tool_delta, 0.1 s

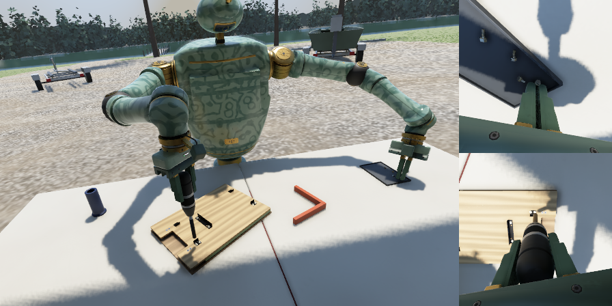R -137 339 502, 0 100 0, -56 -1 -83, 35. L 568 516 762, -27 93 -27, 71 0 -70, 3. Base. Camera 534, -4 44 90, 100 9 0

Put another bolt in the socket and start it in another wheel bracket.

R500500499500500500465 L498499497500500500497 B500500500
